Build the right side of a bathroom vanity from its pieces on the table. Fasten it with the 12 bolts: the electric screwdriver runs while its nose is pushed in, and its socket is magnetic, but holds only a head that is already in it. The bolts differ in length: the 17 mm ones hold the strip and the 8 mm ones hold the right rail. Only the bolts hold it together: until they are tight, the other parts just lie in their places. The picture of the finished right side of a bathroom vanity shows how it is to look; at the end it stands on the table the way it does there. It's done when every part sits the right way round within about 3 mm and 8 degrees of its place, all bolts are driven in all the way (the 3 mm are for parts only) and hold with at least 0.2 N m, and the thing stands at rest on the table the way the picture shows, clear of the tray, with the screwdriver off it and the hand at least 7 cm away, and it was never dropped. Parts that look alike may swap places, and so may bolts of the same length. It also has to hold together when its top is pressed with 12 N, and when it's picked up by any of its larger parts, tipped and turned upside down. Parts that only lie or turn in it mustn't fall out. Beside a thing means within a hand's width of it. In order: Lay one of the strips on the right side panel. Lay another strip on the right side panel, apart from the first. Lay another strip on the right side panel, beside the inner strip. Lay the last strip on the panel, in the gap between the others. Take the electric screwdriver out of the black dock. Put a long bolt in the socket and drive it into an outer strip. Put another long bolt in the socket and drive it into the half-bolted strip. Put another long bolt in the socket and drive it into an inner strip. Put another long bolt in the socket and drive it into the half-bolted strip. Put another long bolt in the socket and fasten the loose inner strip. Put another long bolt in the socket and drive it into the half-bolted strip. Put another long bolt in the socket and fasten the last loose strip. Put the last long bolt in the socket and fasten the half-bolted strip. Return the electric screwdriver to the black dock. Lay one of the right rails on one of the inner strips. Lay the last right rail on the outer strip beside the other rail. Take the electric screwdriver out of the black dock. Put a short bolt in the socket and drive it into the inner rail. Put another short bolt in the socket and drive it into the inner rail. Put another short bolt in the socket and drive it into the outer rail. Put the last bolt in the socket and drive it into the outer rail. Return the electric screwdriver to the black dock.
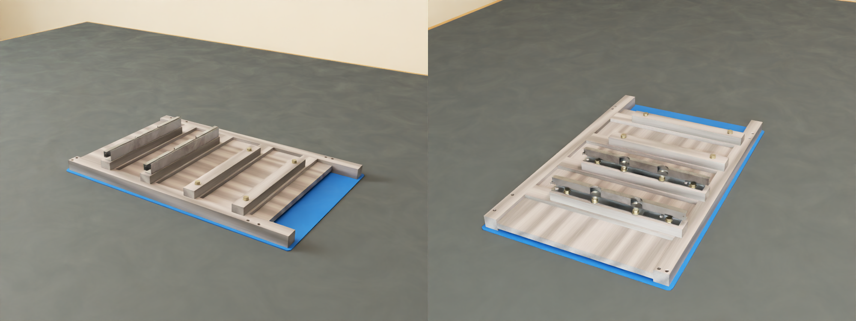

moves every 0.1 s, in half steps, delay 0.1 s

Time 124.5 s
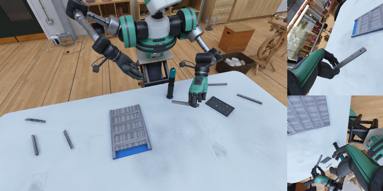C543 R489595390586534463495579561031t515523625i524570625m506570625r490540566l478539559e407536462 L555623369516596476553512584010t515465625i523440625m506441626r490457556l478458551e606615461

R509512511518530489500 L475440474484502488500
R509512511518530489500 L478444474483502489500
R510512510518530487500 L478446474483502489500
R512512508518530487500 L475450480481502488500
R510514510519530488500 L471456487483504486500i500506498
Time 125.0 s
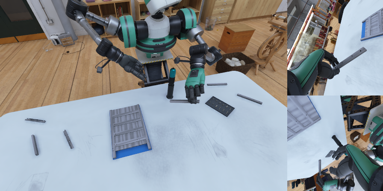C543 R491598392578533447519568571031t515523625i524570625m506570625r490540566l478539559e405537465 L550610362524590464555518581010t515465625i523440625m506441626r490457556l478458551e601608454

R512514511518532489500 L469464498483502486500
R512514511518532489500 L463474507481502488500
R512512511518530487500 L461482516480502487500m500507497
R512512511518530487500 L457488523478504485500
R513510509518530487500 L456492527478504485500
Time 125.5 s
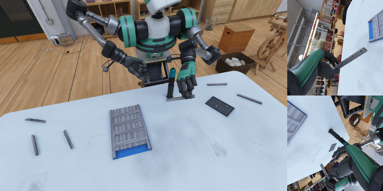C543 R493601394564536432546553571031t515523625i524570625m506570625r490540566l478539559e404537468 L542600360533580449559524577010t515465625i524440625m506441626r490457556l478458551e597605451

R512510508519532488500 L454496531480502487500
R515514498517528491500 L456496533480502487500
R521520481512520492500 L456496533480502484500e491502497
R524522468507512495500 L457498531480502484500
R523520464 L454498531480504487500
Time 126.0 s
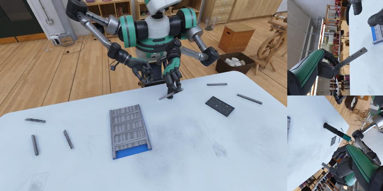C543 R497605394549541423569536563031t515523625i524570625m506570625r490540566l478539559e405537465 L531597367541563435565530570010t515465625i524440625m507441626r490457556l478458551e595607451

R516514474 L457496528483504486500
R508506488 L464494527483502486500
L471494522485500489500
L478496518490500493500
L486498509496502496500
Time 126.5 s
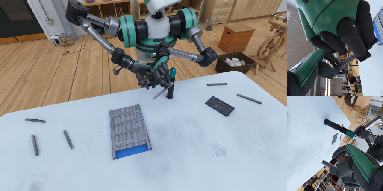C543 R501609388547542422572534561031t515523625i524570625m506570625r490540566l478539559e407539458 L520595374547545424570533563010t515465625i524440625m507441626r490457556l478458551e591608450

hold
hold
hold
hold
Lt502487496
hold
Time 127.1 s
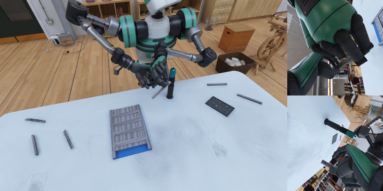C543 R501609388547542422572534561031t515523625i524570625m506570625r490540566l478539559e407539458 L518595375547542423572533561010t515465625i524440625m507441626r490457556l478458551e590608450

hold
hold
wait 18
R503500497
R507506487
R512512476500498500500
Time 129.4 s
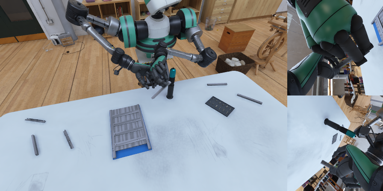C543 R501609388547542422572534561031t515523625i524570625m506570625r490540566l478539559e407539458 L518595375547542423572533562010t515466625i524440625m507441626r490457556l478458551e590608450

R514514470501496501500
R516514471
R515512478
R512510484
R509506484
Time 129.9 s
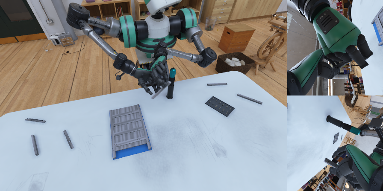C543 R505613381548543423570534563031t515523625i524570625m506570625r490540566l478539559e410541450 L518595375547542423572533562010t515466625i524440625m507441626r490457556l478458551e590608450

R508506486
R505504491
hold
hold
Rt500505500i500497500m500496500
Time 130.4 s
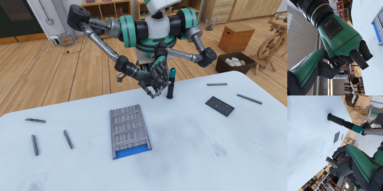C543 R506614378548543423570534563031t515523625i524570625m506570625r490540566l478539559e412543447 L518595375547542423572533562010t515466625i524440625m507441626r490457556l478458551e590608450

Rt500506500i500495500m500495500
Ri500495500m500495500
Rt500505499i500498500m500498499r500501499
Rt501507498i499497499m500497499r500500497l500500498
Rt501508498i499496499m500496499l501500497
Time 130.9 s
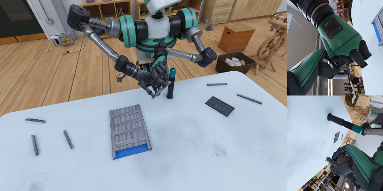C543 R506614378548543423570534563020t515530624i524565625m506565625r490540566l478539559e412543447 L518595375547542423572533562010t515466625i524440625m507441626r490457556l478458551e590608450

Rt501507498r500500497
Rr500500497l501501498 Lt502488496
Rt500504499r500500497l501501498
Ri500498499m500498499r500500497l500500498
Rr500500497l500500498
Rt500504499l500500498
Ri500498500r500501498l500501498
Rl500501498
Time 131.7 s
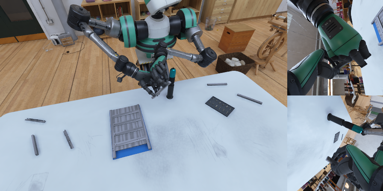C543 R506614378548543423570534563012t516535623i523562624m506562624r491540558l479540553e412543447 L518595375547542423572533562010t515466625i524441625m507441626r490457556l478458551e590608450

Rr499501498
Rr499501499
Ri500497499r499501499l500501499
hold
Rt500505499r500502499
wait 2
Rm500497500
Lm499507496
hold
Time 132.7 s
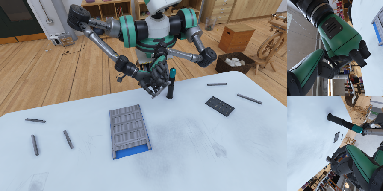C543 R506614378548543423570534563011t516535623i524562625m506562625r490543556l478542551e412543447 L518595375547542423572533562010t516466625i524441625m507441626r490457556l478458551e590608450

Rt501506499m500497499
Lm500507497
hold
Ri499496500
Rt501507498m500496499
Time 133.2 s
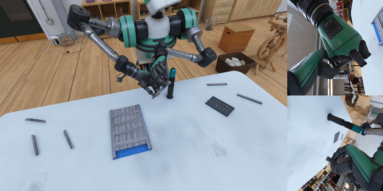C543 R506614378548542423570534563011t516535624i524562625m507562625r490543556l478542551e412543447 L518595375547542423572533562010t516466625i524441625m507441625r490457556l478458551e590608450

Lt501490498i499505499m499506498
Lt500496499i500502499m500502499
Lt500501500i500499500m500499500
Rm499496498
Lt500501500i500498500m500498500
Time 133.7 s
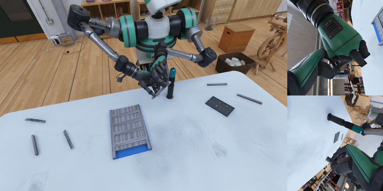C543 R506614378548543423570534563011t516535624i523561626m507561625r490543556l478542551e412543447 L518595375547542423572533562013t515468625i524440625m507440625r490457556l478458551e590608450

Lt500502500i500497500m500498500
Lm500498500
Li500499500
Lm500499500
Lt500506500i500494500m500493500r500501504l500501501
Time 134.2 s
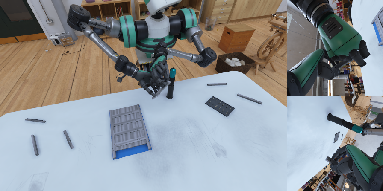C543 R506614378548543423570534563011t516535624i523561626m506561625r490543556l478542551e412543447 L518595375547542423572533562017t515469625i524437625m507438625r490457556l478458551e590608450

Lt500507500l500502505
Lr500502507l500501504
Li499497500l500501503
Lr500500503l500500502
Ri500495499 Lr500500502
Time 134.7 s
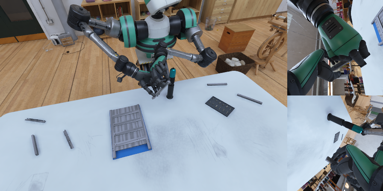C543 R506614378548543423570534563011t516535624i523561626m506561625r490543556l478542551e412543447 L518595375547542423572533562030t515476625i524431625m507431625r490459563l478460555e590608450

Lr500500502l501500502
hold
Rt500508498i499496498 L497496506l500500502
L495492512r500501501l500500502
L489488517
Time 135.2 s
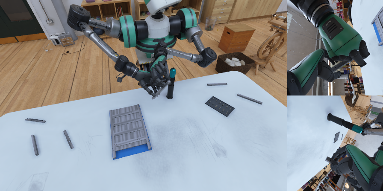C543 R506614378548543423570534563011t516535624i524561625m506561625r490543556l478542551e412543447 L518595376547542423572533562031t515476625i523430625m507431625r490459565l478460558e590608450

L485488522
L483486528
R500500500501500499500m500497499 L480482530
R497502500503506497500 L481482532e483488489
R494506500507512495500 L483484530
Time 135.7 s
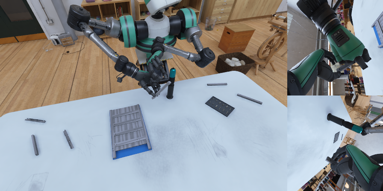C543 R506614378548543423570533563011t515535624i523561625m506561625r490543556l478542551e412543447 L514592381547542422572533561031t515476625i523430625m507431625r490460566l478460559e587608448

R490510499512520492500 L485486527
R486512498515526490500 L488488522
R483514498517530488500t501508497 L489490517
R483516498518530489500 L491494513
R483516498518530489500 L496496507
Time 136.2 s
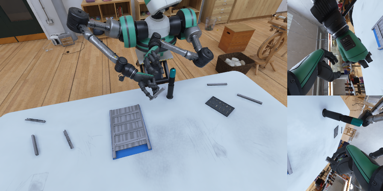C543 R502617378535549420585520549011t516535624i523561625m506561625r490543556l478542551e409546448 L511588388547542423572533561031t515476625i523430625m507431625r490460566l478460559e584606447

R484516499517530488500
R484516499517530488500
R483516498518530489500
R483514498518530489500
R484514496518530489500
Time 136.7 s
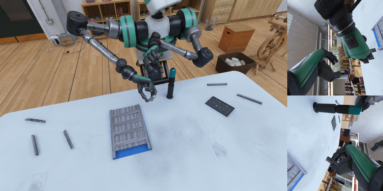C543 R498622377519559421596504526011t516535624i523561625m506561625r490543556l478542551e406550449 L510588389547542423572533562031t515476625i523430625m507431625r490460566l478460559e583606447

R484514496517530488500
R483514498517530488500
R483514498518532489500
R483512495518532489500
R484514494517530488500
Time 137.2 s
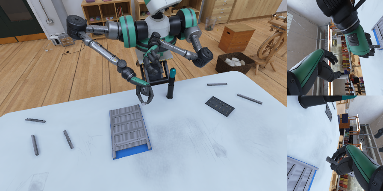C543 R493626376504570429600492498011t516535624i523561625m506561625r490543556l478542551e403554450 L510588389547542423572533562031t515476625i523430625m507431625r490460566l478460559e583606447

R483514495517530488500
R481514496518530489500e492524500
R481514496518530489500
R481516496517530491500
R481518496518530489500
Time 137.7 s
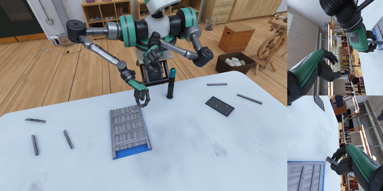C543 R488631375494581441594484470011t516535624i523561625m506561625r490543556l478542551e401560450 L510588389547542423572533561031t515476625i523430625m507431625r490460566l478460559e583605447

R481518494517530488500m500496498
R480516492517530488500 L500498500
R479516494518530489500
R481514494518530489500
R481516494518532489500t501508498
